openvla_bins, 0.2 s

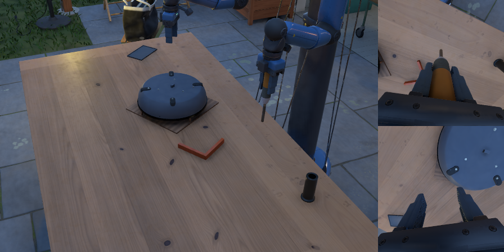R -77 -393 1957, 0 81 59, -27 56 -78, 60. L 282 -137 1602, -3 83 56, 54 49 -69, 34. Base. Camera 1855, -1 -81 -59

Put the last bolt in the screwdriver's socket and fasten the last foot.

128 128 128 128 128 128 162 128 128 128 128 128 128 60 128 128 128
